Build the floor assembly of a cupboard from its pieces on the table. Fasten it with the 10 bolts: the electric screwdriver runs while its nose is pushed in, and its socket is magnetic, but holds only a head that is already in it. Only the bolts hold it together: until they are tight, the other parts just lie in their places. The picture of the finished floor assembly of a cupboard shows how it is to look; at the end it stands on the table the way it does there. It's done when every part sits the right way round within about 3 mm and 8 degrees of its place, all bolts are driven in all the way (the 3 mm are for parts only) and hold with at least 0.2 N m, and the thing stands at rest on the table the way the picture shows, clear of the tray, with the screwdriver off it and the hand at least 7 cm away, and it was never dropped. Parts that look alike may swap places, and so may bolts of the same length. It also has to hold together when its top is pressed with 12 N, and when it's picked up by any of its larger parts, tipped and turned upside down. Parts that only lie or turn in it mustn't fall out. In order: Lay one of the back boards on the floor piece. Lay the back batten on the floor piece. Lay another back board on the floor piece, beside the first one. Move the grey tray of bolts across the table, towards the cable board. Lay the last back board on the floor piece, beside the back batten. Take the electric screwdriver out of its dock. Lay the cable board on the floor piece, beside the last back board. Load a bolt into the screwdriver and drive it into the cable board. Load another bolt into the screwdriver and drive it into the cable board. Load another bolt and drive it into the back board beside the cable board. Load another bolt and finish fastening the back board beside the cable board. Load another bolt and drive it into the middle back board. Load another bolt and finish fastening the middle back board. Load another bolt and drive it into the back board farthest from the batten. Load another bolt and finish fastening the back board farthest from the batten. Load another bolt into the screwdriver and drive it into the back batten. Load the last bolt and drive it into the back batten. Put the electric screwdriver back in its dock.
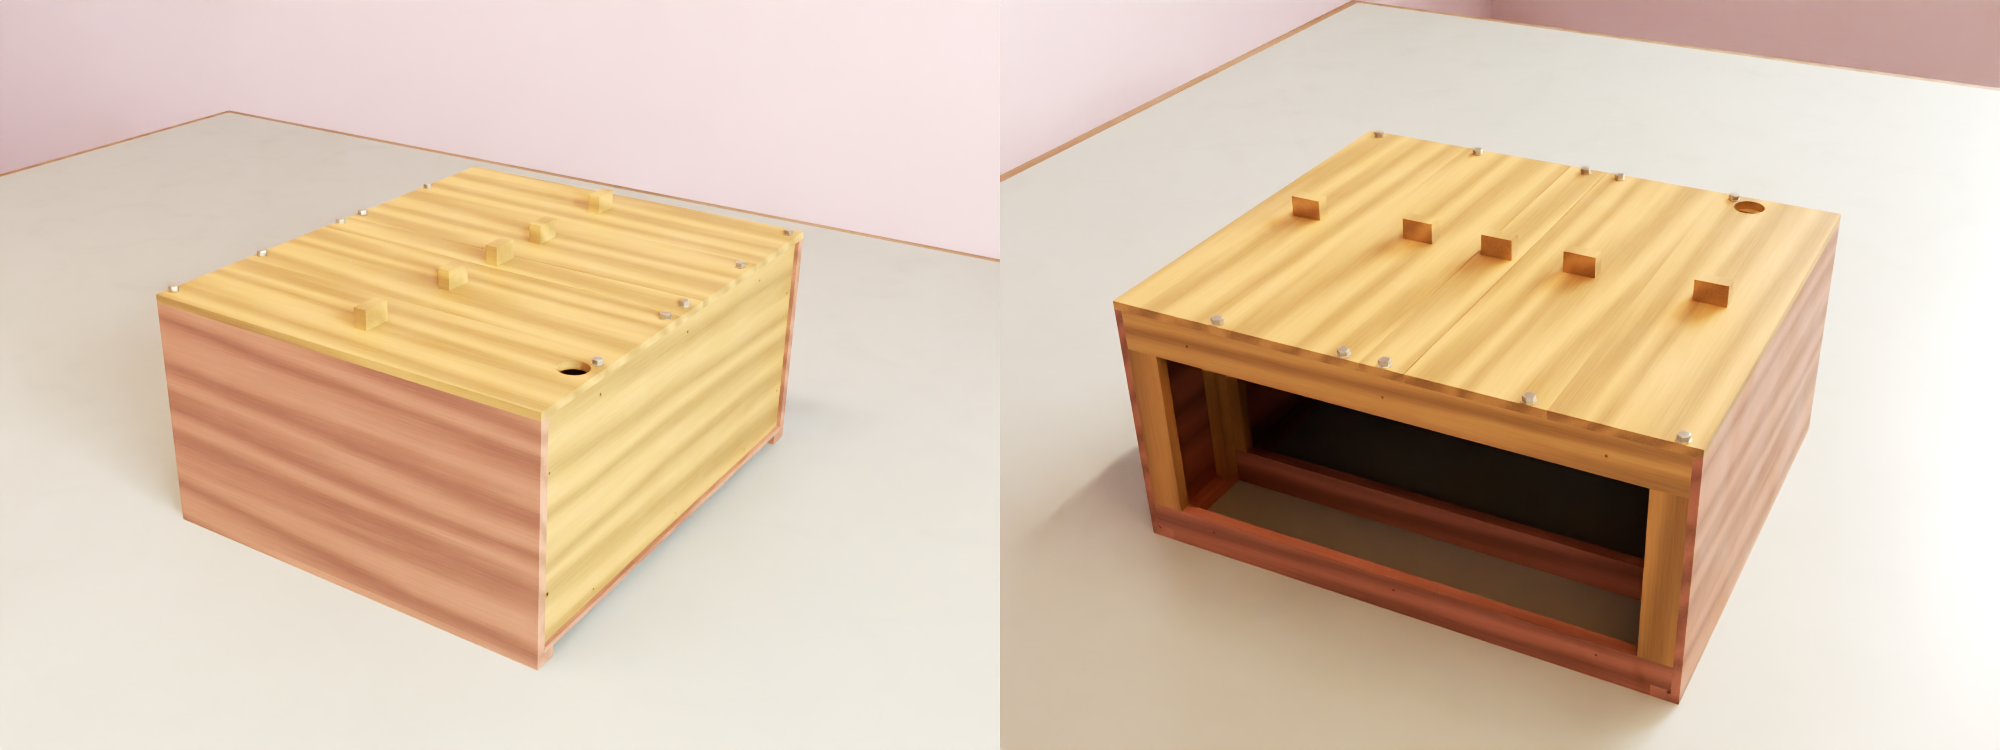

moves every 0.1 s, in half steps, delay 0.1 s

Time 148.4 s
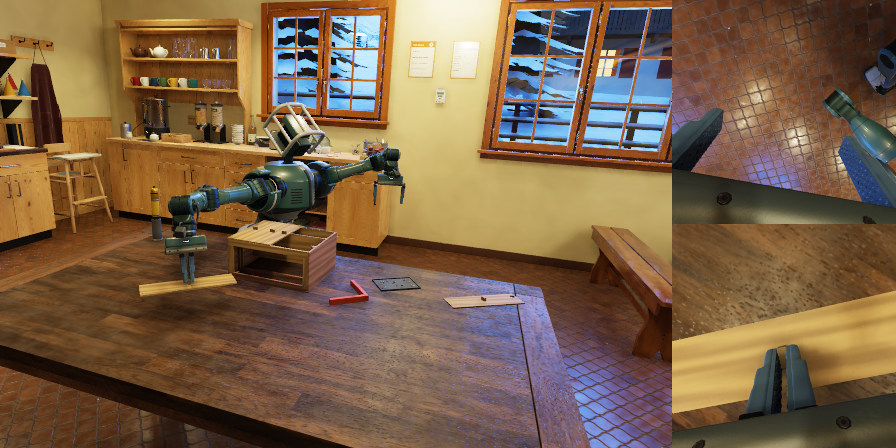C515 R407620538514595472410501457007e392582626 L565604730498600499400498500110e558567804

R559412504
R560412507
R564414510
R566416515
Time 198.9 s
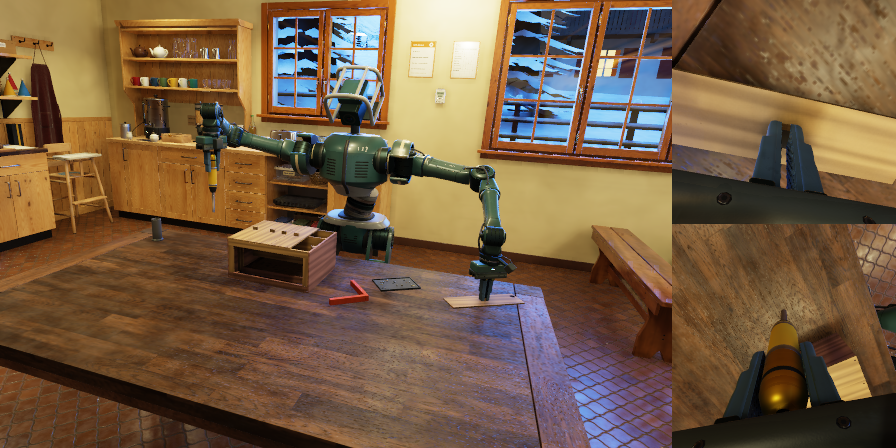C515 R385564656499600500556500583031e390537727 L630647576499600499403499477007e639558644

L482432505500496500500
L459426511500492500500
L431432516500486500500
L415440519500482500500
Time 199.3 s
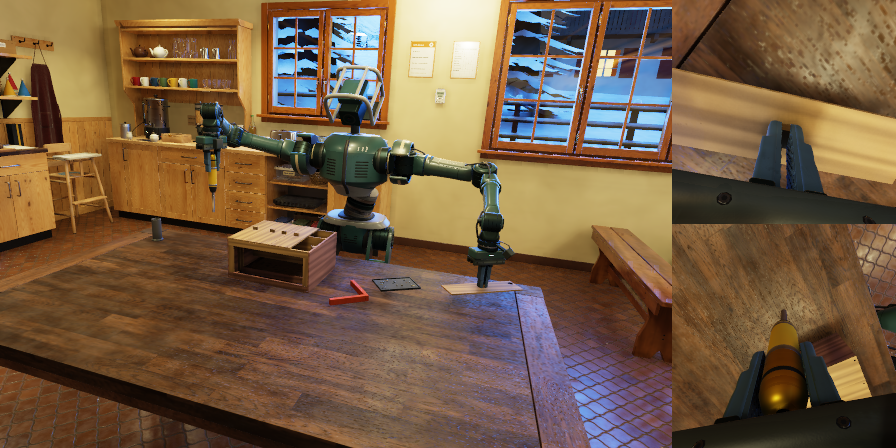C515 R385564656499600500556500583031e390537727 L624633578499600498404499472007e642554649

L410442522502482501500
L412444525502482501500
L412446523502482501500
L411448520499480502500
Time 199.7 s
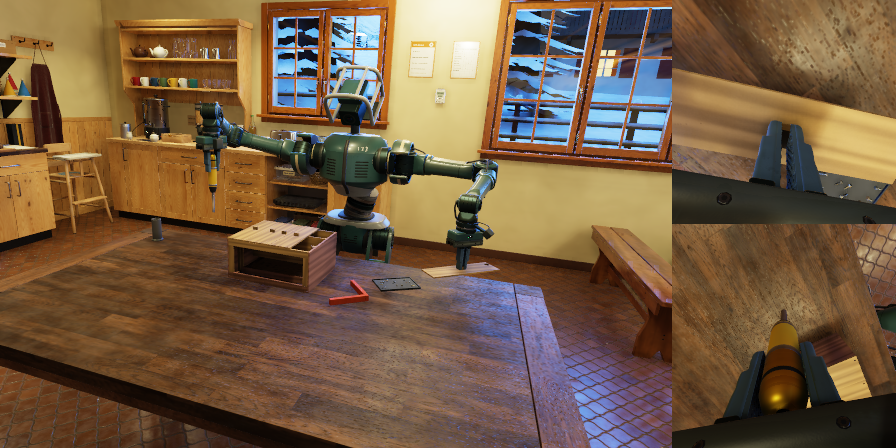C515 R385564656499600500556500583031e390537727 L606621582500600498409499459007e642553648

L410450522499480502500e484486475
L410454524502482501500
L408458524502482501500
L406462523500482500500
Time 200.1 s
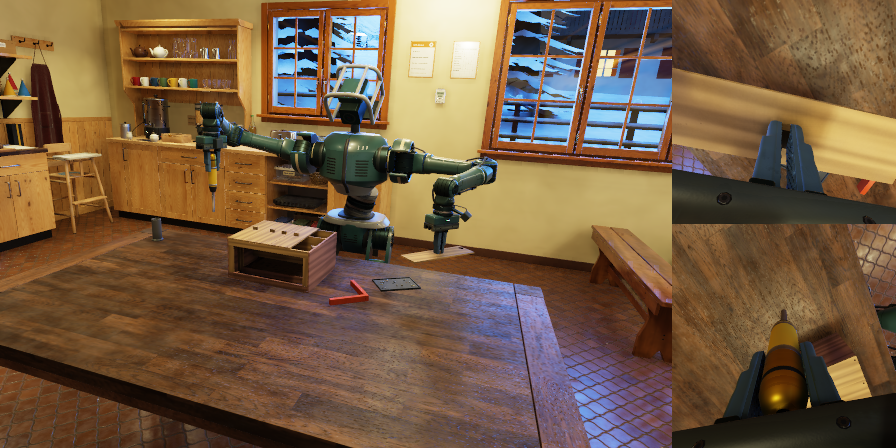C515 R385564656499600500556500583031e390536728 L587611587499600498415499447007e638551642

L404464524500480500500e463484454
Re501506498 L401468526502480501500
L398474523499482502500e446482447
L396482522500482500500
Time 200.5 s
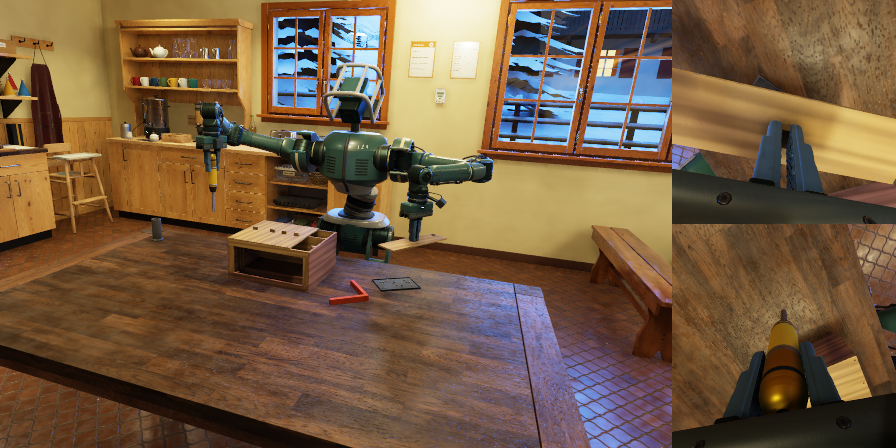C515 R385564656499600501556500583031e390537727 L566604592500600498424499435007e628548631

L395484524500480500500
L396494528501480502500
L399496527501482502500e426486454
L399496525500482500500
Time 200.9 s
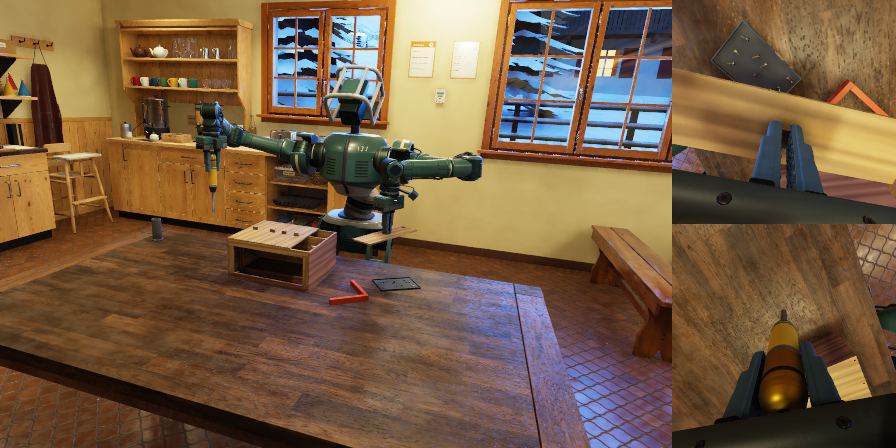C515 R385564656499600500556500583031e390537727 L544601598500600498434499425007e613545620

L398498523500482500500
L397502525499482502500
L399502525499482502500
L399502525499480502500
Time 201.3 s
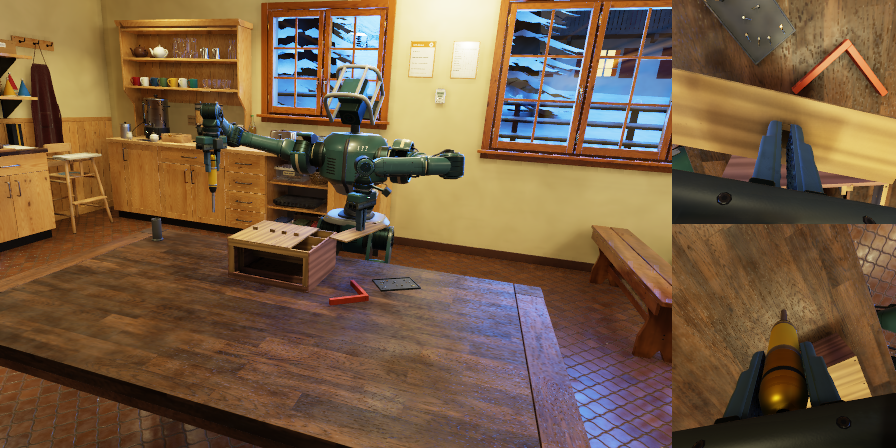C515 R385564656499600501556500583031e390537728 L522601603500600498444499417007e593544612

L400500523499480502500
L400500523500482500500e400492492
L398502523500482500500
L400500523499482502500
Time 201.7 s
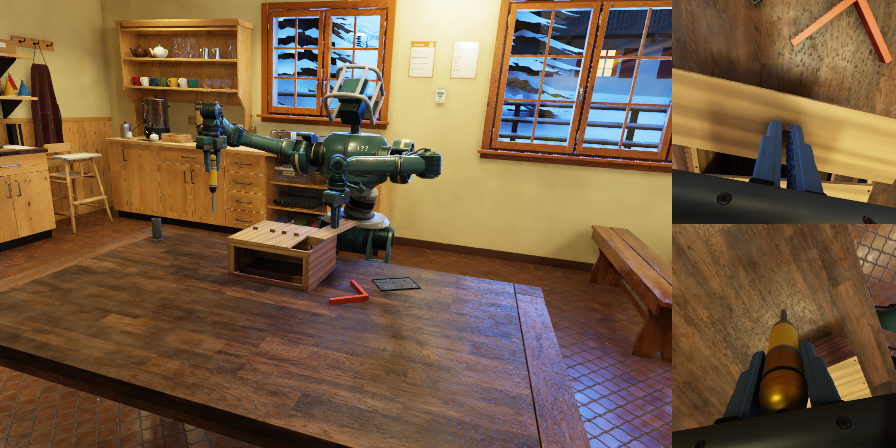C515 R385564656499600501556500583031e390537727 L501601608501600499457499410007e572543610

L408498524499484502500
L430502519499488502500
L462512510
L487516502499498502500
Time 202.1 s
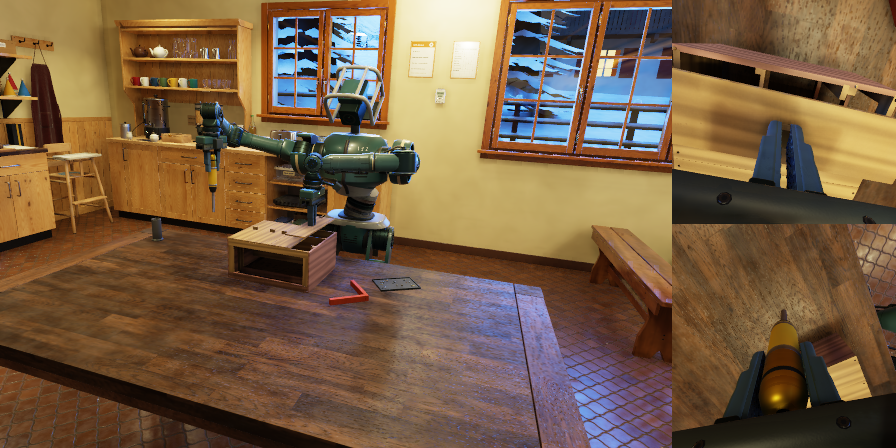C515 R385564656499600500556500583031e390537727 L483602613500600498466499406007e557544612

hold
hold
hold
hold
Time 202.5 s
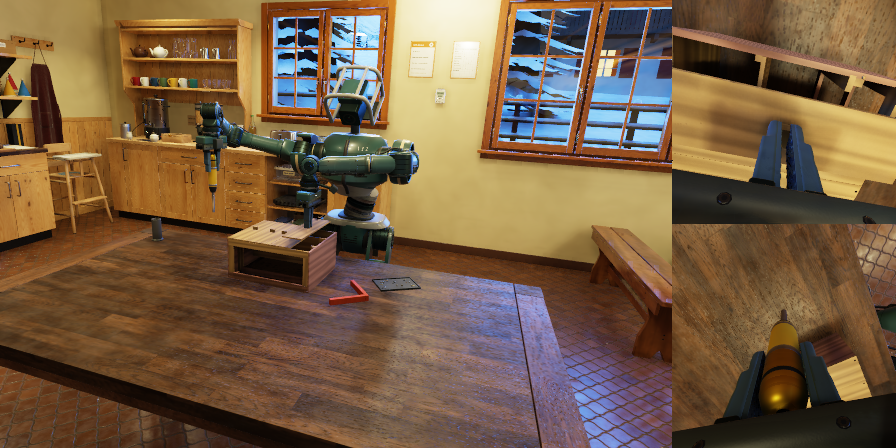C515 R385564656499600500556500583031e390537727 L483603613500600498467498406007e557544612

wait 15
L507504498
L519510493499498498500
L531518488
L535526487
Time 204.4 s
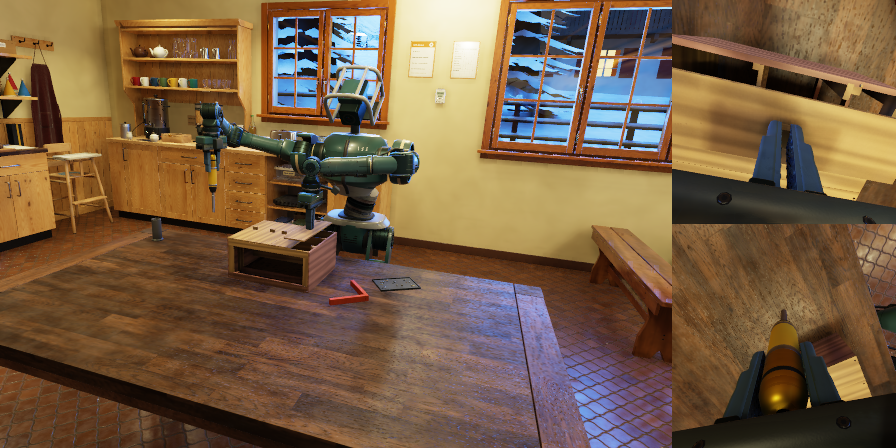C515 R385564656499600500556500583031e390537727 L486606611501600498467498405007e560545611

L530530490
L516528496
L504524501
L499518502
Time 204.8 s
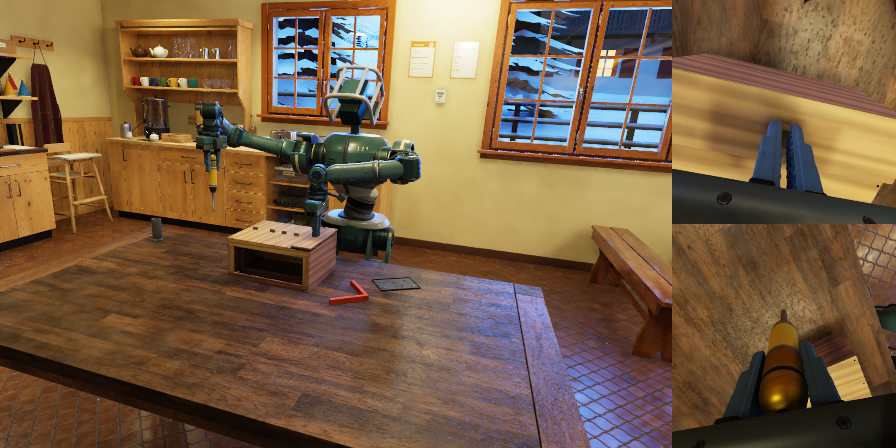C515 R385564656499600500556500583031e390537727 L490612610501600498467498405007e563548611

L498510501
L495506503
hold
L500506500
